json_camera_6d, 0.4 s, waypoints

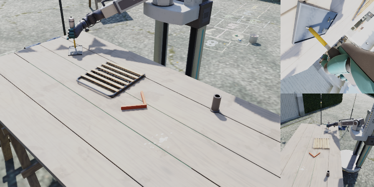R -526 -407 1920, -98 20 -6, 20 78 -59, 0, tips 36 65 102, 19 31 73, 6 28 74, -9 26 69, -21 27 69. Base. Camera 853, 1 -83 -56
{"arm": {"position": [-0.526, -0.407, 1.920], "rotation": [0.066, 0.592, 0.804, 0.196, 0.782, -0.592], "gripper": 0.000, "thumb": [0.036, 0.065, 0.102], "index": [0.019, 0.031, 0.073], "middle": [0.006, 0.028, 0.074], "ring": [-0.009, 0.026, 0.069], "little": [-0.021, 0.027, 0.069]}, "base": [0.000, 0.000, 0.000]}

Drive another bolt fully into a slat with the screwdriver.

{"arm": {"position": [-0.531, -0.401, 1.911], "rotation": [-0.036, 0.587, 0.809, 0.461, 0.728, -0.508], "gripper": 0.000, "thumb": [0.034, 0.068, 0.101], "index": [0.021, 0.031, 0.063], "middle": [0.006, 0.028, 0.073], "ring": [-0.009, 0.029, 0.053], "little": [-0.018, 0.028, 0.048]}, "base": [0.000, 0.000, 0.000]}
